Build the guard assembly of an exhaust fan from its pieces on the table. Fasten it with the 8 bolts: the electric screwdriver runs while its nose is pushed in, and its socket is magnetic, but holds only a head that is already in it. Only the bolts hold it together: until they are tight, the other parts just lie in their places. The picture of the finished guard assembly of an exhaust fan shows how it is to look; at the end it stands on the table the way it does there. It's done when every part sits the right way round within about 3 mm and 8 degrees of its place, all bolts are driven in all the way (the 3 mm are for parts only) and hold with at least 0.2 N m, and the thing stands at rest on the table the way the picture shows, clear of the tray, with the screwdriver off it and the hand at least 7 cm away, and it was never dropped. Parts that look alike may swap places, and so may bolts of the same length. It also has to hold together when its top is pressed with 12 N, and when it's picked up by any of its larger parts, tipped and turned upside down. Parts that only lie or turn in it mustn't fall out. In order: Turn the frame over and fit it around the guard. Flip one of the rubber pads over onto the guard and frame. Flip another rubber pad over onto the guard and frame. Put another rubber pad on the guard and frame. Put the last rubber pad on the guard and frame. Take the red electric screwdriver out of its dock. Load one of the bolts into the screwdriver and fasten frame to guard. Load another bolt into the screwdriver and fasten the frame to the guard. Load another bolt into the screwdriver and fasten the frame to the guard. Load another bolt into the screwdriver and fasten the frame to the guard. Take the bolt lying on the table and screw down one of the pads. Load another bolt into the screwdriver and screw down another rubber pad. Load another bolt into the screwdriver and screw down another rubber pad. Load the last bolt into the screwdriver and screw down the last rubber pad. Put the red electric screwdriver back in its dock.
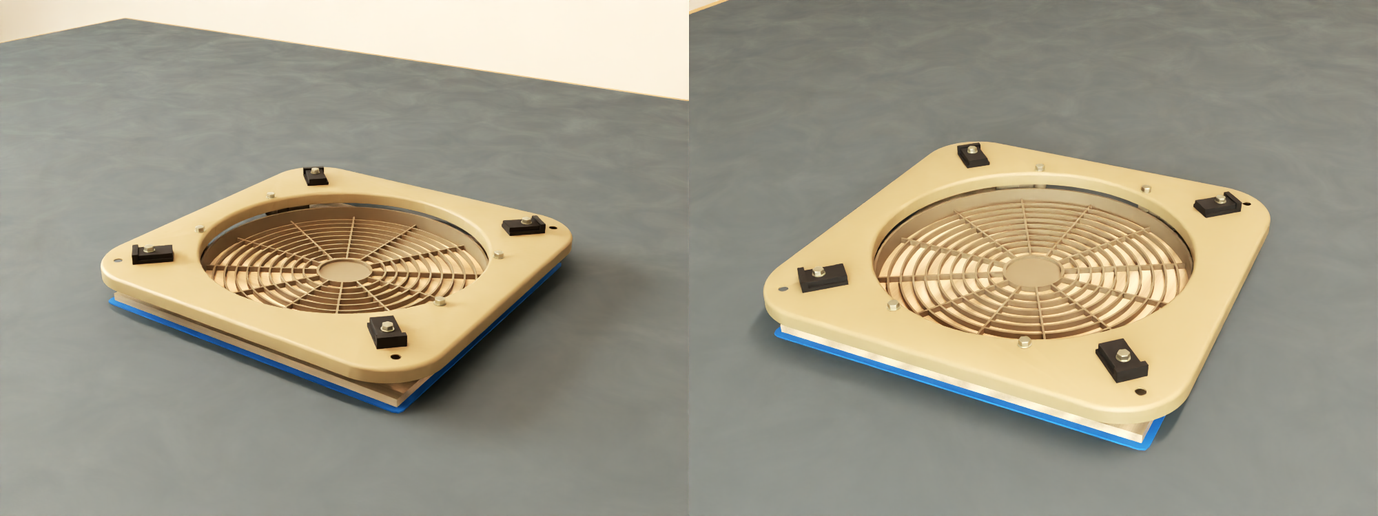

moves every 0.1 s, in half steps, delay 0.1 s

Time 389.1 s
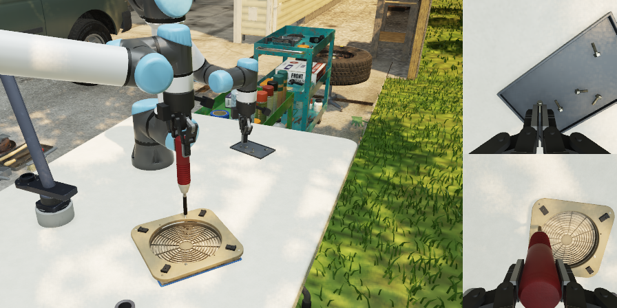C526 R466626510502600500556499417036 L511678642498600499524500403002

hold
hold
hold
hold
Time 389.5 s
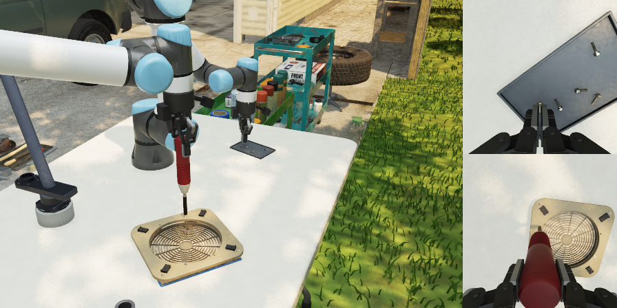C526 R466626510502600500556499417036 L511678642498600499524500403002

hold
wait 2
R500498500 L500494500
R500500500 L500486500
R498502499 L499480493496506500500
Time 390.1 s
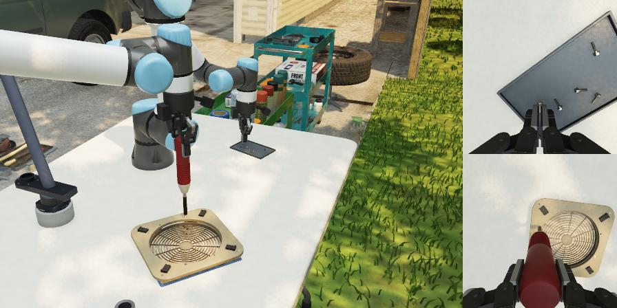C526 R466626510502600501556499417036 L511677641498600499524500403002

R498504499 L498478478490516501500
R500504500 L497482461484528500500
R500506500 L493490443475542500500
R500506500 L493492432469550498500
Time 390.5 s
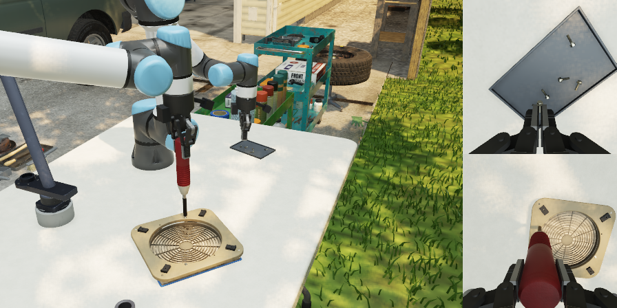C526 R466627510502600501556499417036 L510673635497600491508491401002

R501508498 L492492424466554499500
R501508498 L491490422464554498500
R500508500 L490490421462554494500
R500508500500500500500 L488490420460552493500
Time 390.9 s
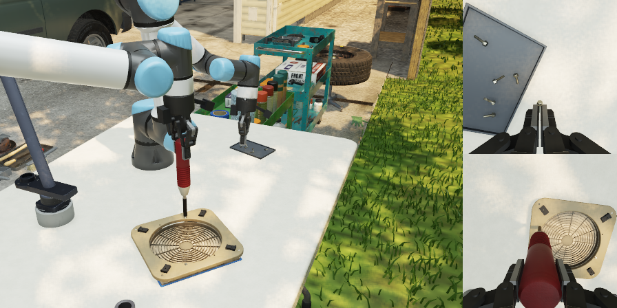C526 R466628509502600501556500417036 L509671618491595469468468411002

L488492420459550491500
L488492420458548490500
L487492417457548487500
L488490415455546486500
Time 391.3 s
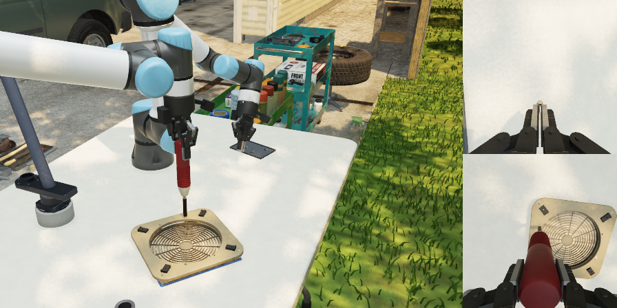C526 R466628510501600501556500417035 L506669601481583448436450442002

L487490412454544483500
L485492409451540481500
R498506499 L485492404449538480500
L487490405450534479500
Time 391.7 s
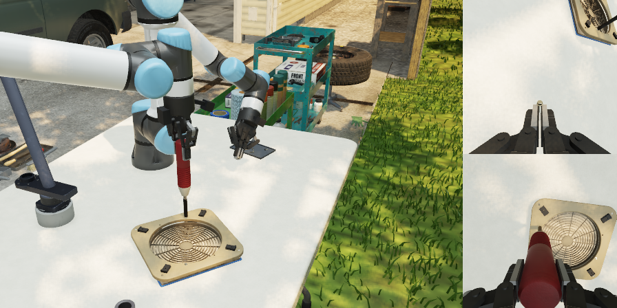C526 R466628509502600500556499417036 L503667581471566430416447485002

L487490405449530476500
L488490404449526476500
R498506499 L486488403449522476500
L485488404452516475500
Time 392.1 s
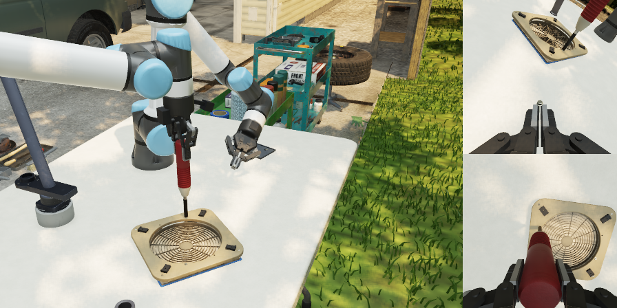C526 R466628509502600500557499418036 L500665559463544418409465522002

R498506499 L487488405455512474500
L490490416462508478500
L492494433469504482500
L494496450476502486500
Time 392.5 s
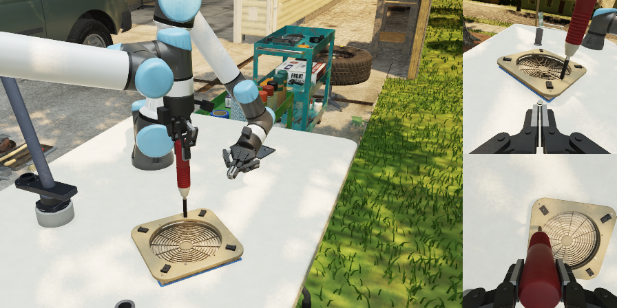C526 R466628510502600501557499418036 L498662540461524411408491538002

R498508499 L495498468484502491500
L498498483490500497500
hold
L501500498500500500500
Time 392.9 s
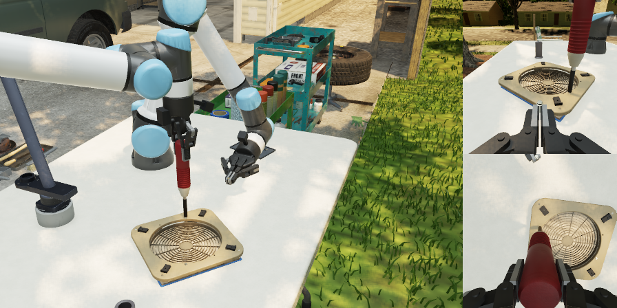C526 R466628509502600501556499417036 L497662534461517409408500539002

R500508500
hold
hold
hold
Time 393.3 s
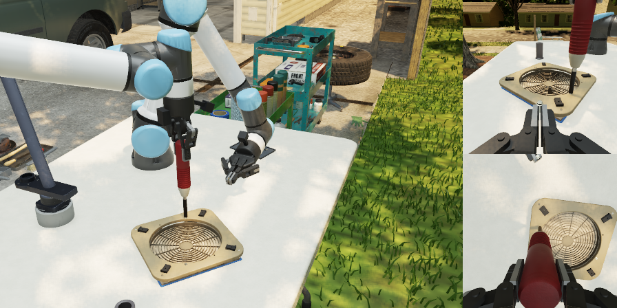C526 R466629509502600501556500417036 L497662534461517409408500539002

hold
hold
hold
R500508500
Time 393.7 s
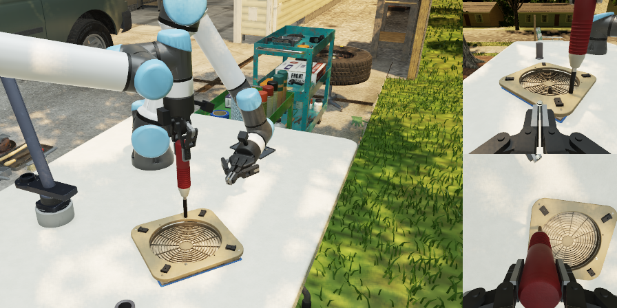C526 R466629509502600501556500417036 L497662534461517409408500539002

hold
hold
R498508499
hold
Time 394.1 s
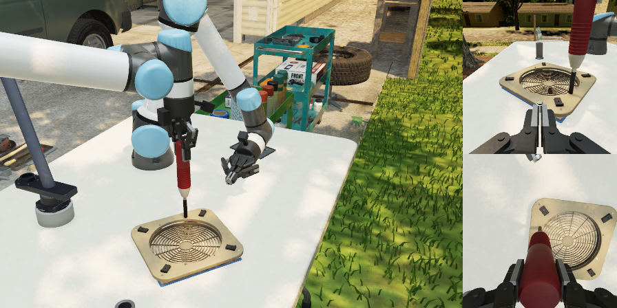C526 R466629510502600501556500417036 L497662534461517409408500539002

R500508500
hold
hold
hold
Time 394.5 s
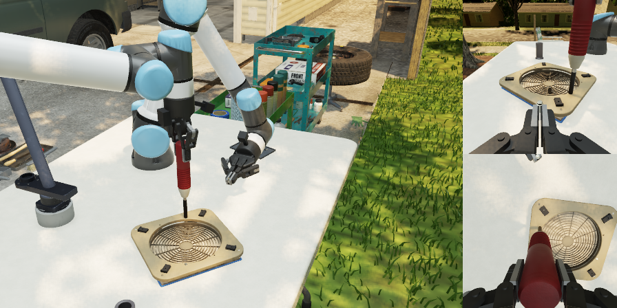C526 R466629510502600501556500417036 L497662534461517409408500539002

hold
hold
hold
hold
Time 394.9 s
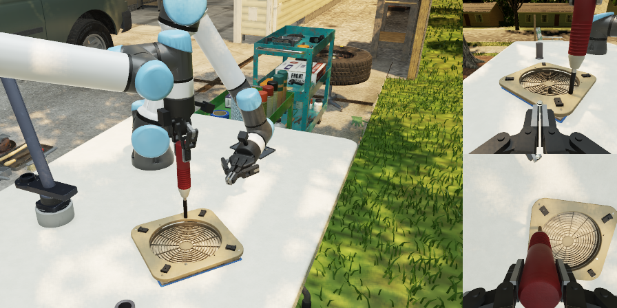C526 R466629510502600501556500417036 L497662534461517409408500539002

hold
hold
hold
hold
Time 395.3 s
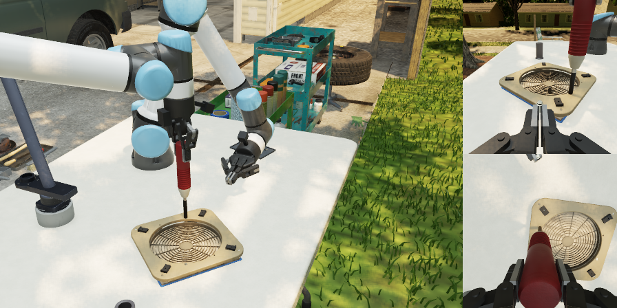C526 R466629509502600501557500418036 L497662534461517409408500539002

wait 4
R497508501
hold
hold
hold
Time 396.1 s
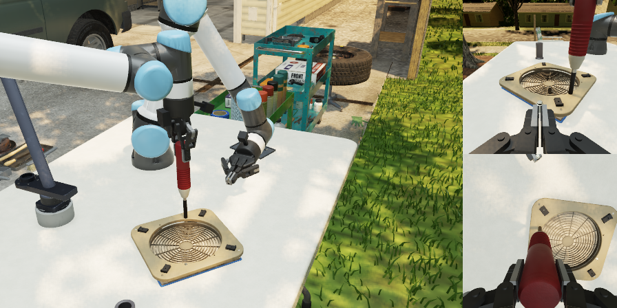C526 R466629510502600501556499417036 L497662534461517409408500539002

hold
hold
hold
hold
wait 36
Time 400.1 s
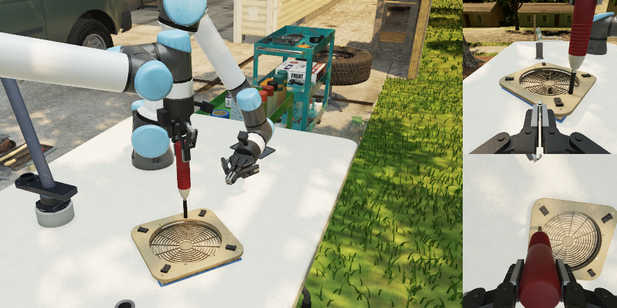C526 R466629510502600501556499417036 L497662534461517409408500539002

hold
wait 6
R500502500
R500494500
R498486499
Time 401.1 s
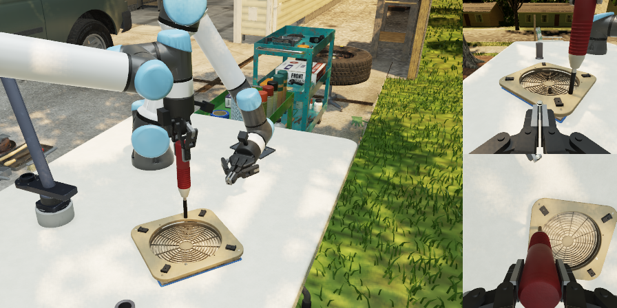C526 R466628510502600501556499417035 L497662534461517409408500539002

R498478499
R501462503499502502500
R506454506500508500500
R516456512500524500500
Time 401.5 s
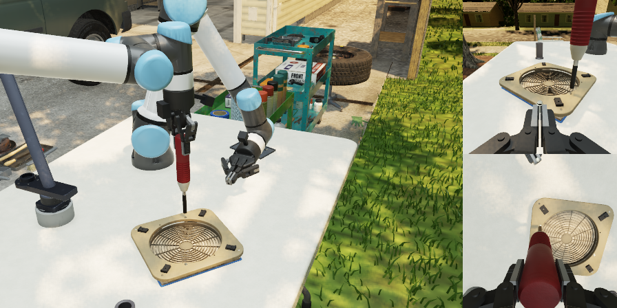C526 R466622510502600501554500416036 L497662534461517409408500539002

R532464520500544500500
R542470528500558500500
R545470530500562500500
R547470531500564500500
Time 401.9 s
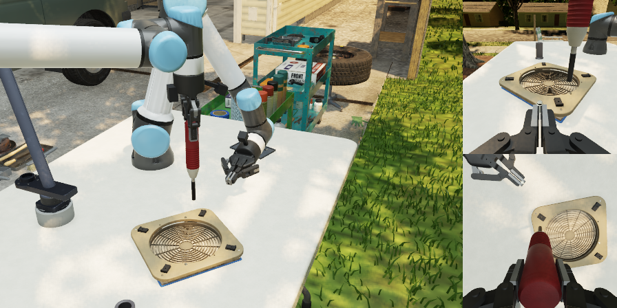C526 R474615516502600500517499401036 L497662534461517410408500539002

R548470529501564498500
R547470531501564498500
R544470532501564498500
R544472532500564500500
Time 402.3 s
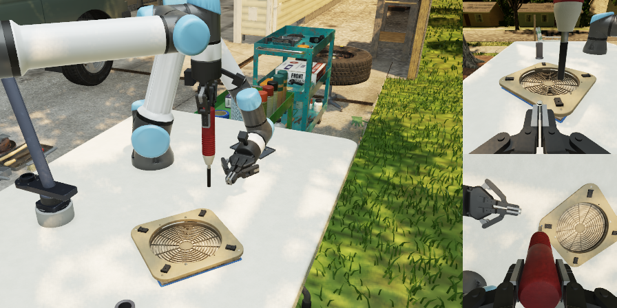C526 R485609522502600499468499405036 L497662534461517410408500539002

R544468532500564500500
R543470529500560500500
R541474525501554498500
R533488519501544498500
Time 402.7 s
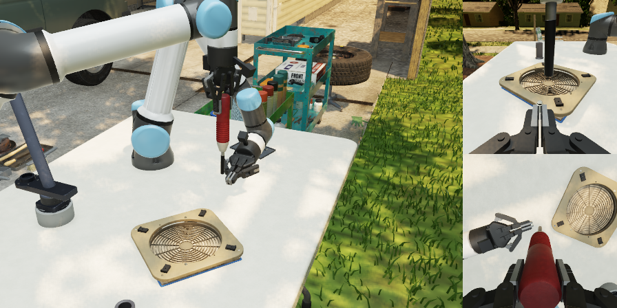C526 R494602529501600498429500429036 L497662534461517410408500539002

R521502512500528500500
R510514506500514500500
R504518500
R501516498
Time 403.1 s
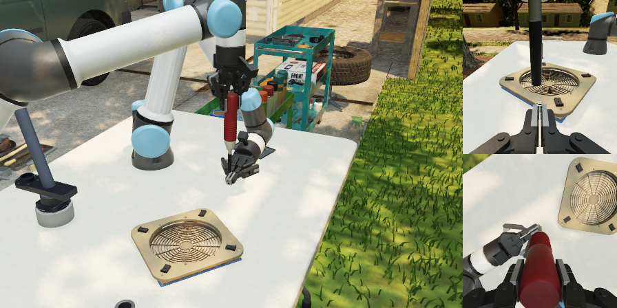C526 R497605531501600498420500440035 L497662534461517409408500539002

hold
hold
hold
hold
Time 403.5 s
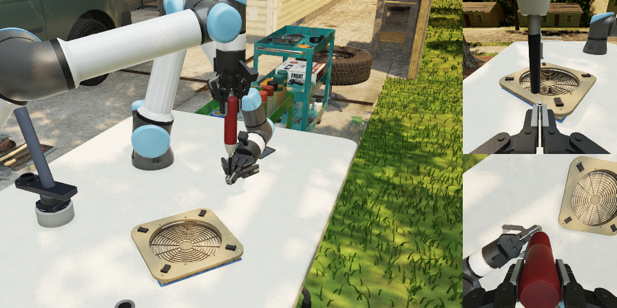C526 R497606530501600498420500440035 L497662534461517409408500539002

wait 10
R499502502
R498506503
R497508505
R497506505
R498504503
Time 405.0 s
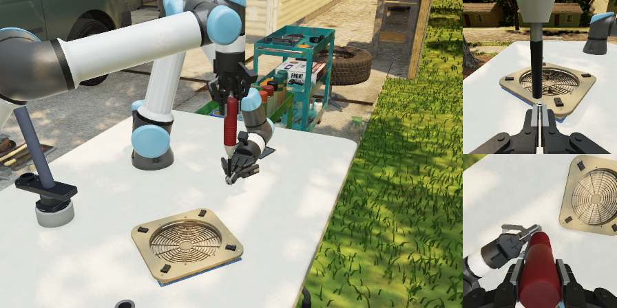C526 R497608531501600498420500440035 L497662534461517409408500539002

R499502502
hold
R500500500
R499502502
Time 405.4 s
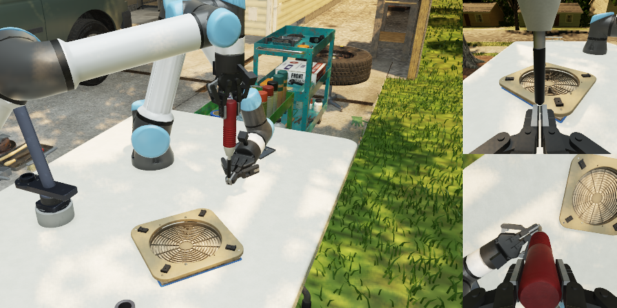C526 R496609532501600498420500440035 L497662534461517409408500539002

hold
R497500501
R497500498
R500500496
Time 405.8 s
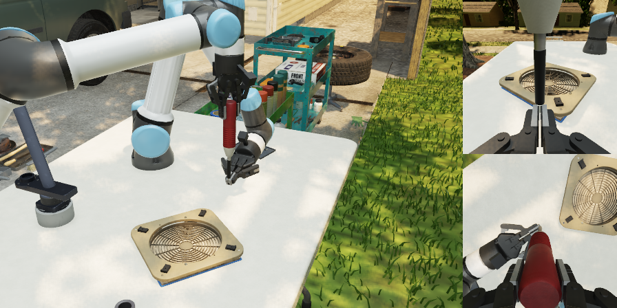C526 R496609532502600498420500440036 L497662534461517410408500540002

R505500496 L500498500
R505500498499498502500
R504500505498494499500
R500500504499480497500
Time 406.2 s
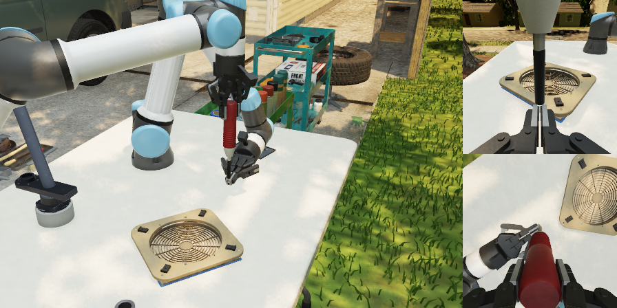C526 R497609531500600498421499439036 L497662534461518409408500539002

R497500505501466498500
R496500502501458498500
R497500501500452500500
R498496499502452501500
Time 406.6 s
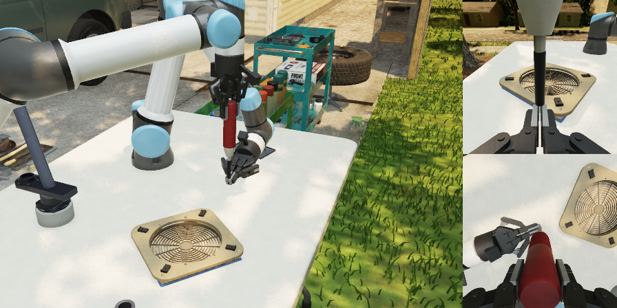C526 R496610532502600498440499420035 L497662534461517410408500539002

R501498498502452501500
R502498501500450500500
R502496501500450500500
R500496500501452498500
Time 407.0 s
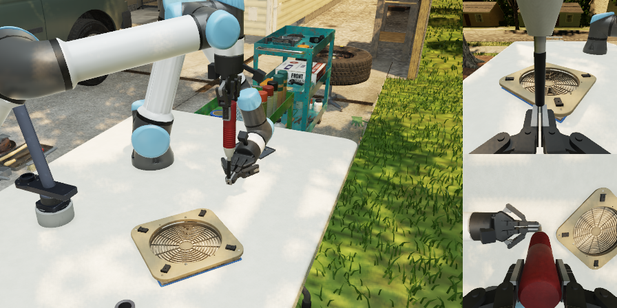C526 R496610532502600498474499403035 L497662534461517409408500539002

R498498499503452499500
R498498499500450500500
R498498499500450500500
R501498498500450500500
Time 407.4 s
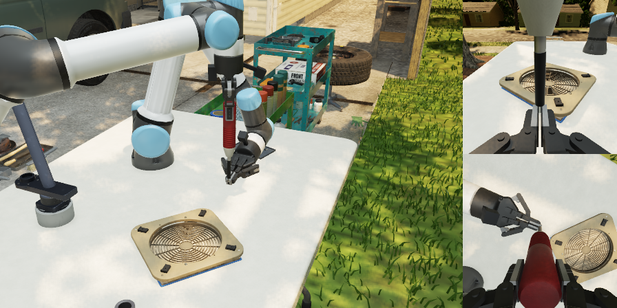C526 R496609532502600500512499401035 L497662534461517409408500539002

R503498499500450500500
R501500498500452500500
R500498500501454498500
R500498500500468500500
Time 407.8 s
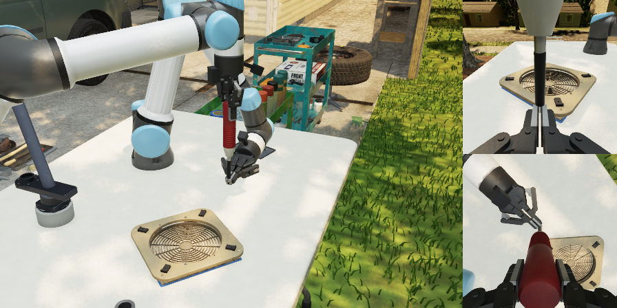C526 R496610531501600501548500412035 L497662534461517409408500539002

R500498500500488500500
hold
hold
hold
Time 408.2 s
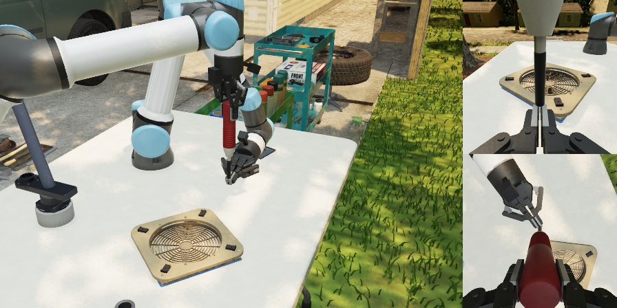C526 R496610531501600501556500417036 L497662534461517410408500539002

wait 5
L500502500500500500514
L500502500500500500506
hold
hold
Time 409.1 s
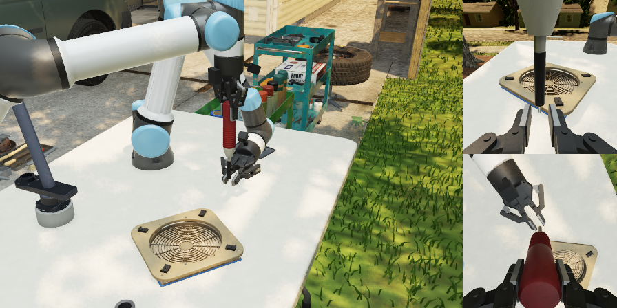C526 R496610531501600501556500417035 L497662534461517410408500539011

hold
hold
L501498503
L505496512
R500496500 L510496524501500498500
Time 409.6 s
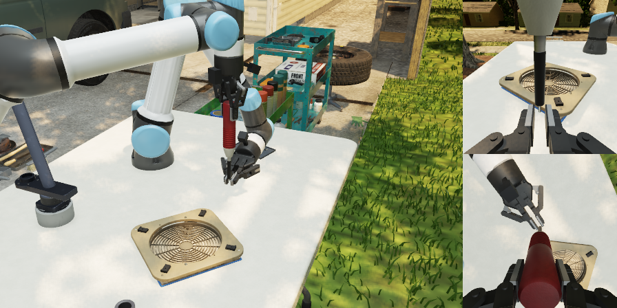C526 R496610531501600501556500417035 L497662534461517410408500539012

R501488498 L514496545505502496500
R499480493 L515498563514504492500
R495484472 L517500581525508484500
R491494447 L516504594532510477503
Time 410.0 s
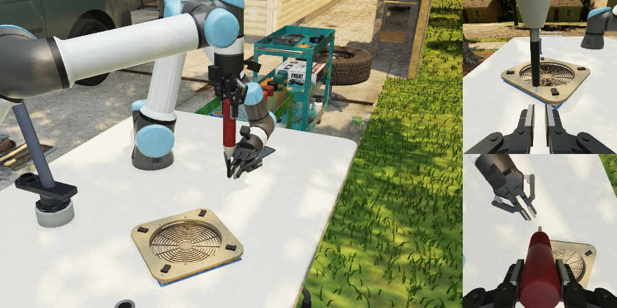C526 R496607530501600501557500417035 L500661546461526412409501541012

R490504423 L518506602537510475500
R489512409 L516508601539512476497
R487516401 L518510602539512476500
R485516400 L517510604538512473500
